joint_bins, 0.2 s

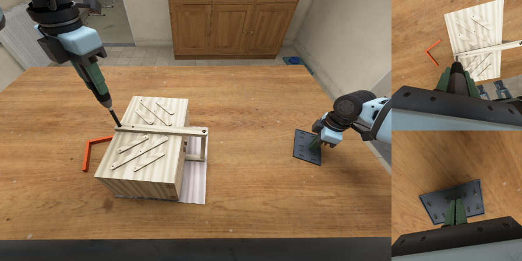R joints 107 60 -102 80 89 -69 -42, 528 -451 27, -1 0 -100, -89 46 1, 2. L joints 136 43 -92 97 -74 100 25, 505 227 320, 0 0 -100, -51 -86 0, 29. Torso joints 412. Base. Camera 187 0 551, 62 0 -78, -1 -100 0

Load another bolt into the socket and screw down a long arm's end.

128 128 128 128 128 128 128 1 127 129 128 129 127 127 128 0 128 128 128 128
